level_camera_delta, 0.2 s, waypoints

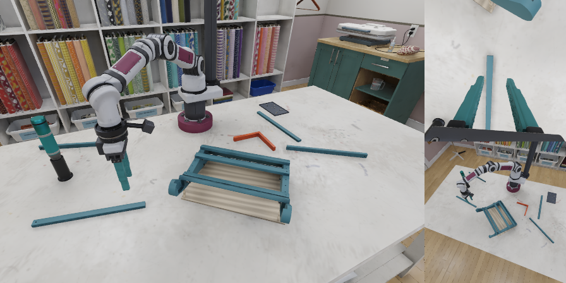R -229 429 451, 0 100 1, 19 1 -98, 40. Camera 564, 0 56 83, 100 0 0

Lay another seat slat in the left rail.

R469512505500496500500
